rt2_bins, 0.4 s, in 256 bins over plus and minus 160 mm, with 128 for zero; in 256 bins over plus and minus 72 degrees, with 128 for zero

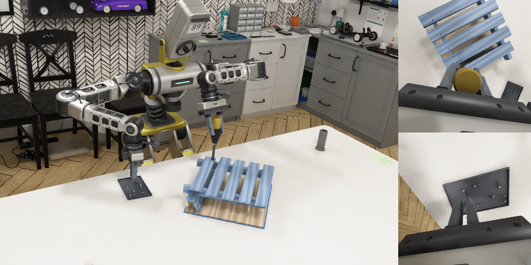R 322 -354 43, 0 0 -100, 98 -22 0, 9. L 455 -61 225, 43 0 -90, 0 -100 -1, 36. Base. Camera 1645 -1066 944, -72 55 -42, 58 81 7

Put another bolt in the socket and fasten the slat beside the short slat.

0 128 131 110 128 128 128 233 128 128 128 128 128 128 194 128 128 128
